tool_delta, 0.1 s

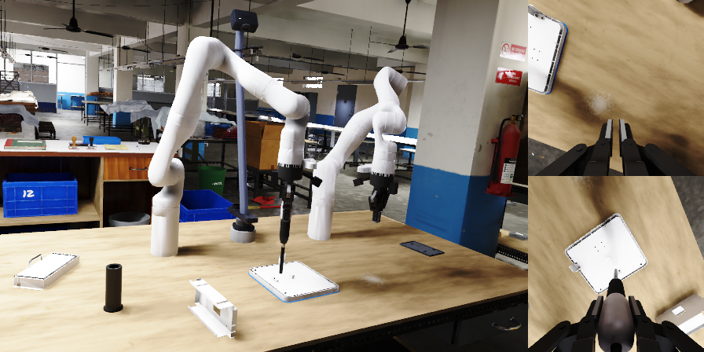R 92 320 1224, 0 100 0, -4 0 -100, 34. L 409 350 1389, 0 100 0, 60 0 80, 8. Camera 551, 1 18 98, 100 -8 0

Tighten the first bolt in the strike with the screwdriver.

R500500499500500500466 L500500500500500500501
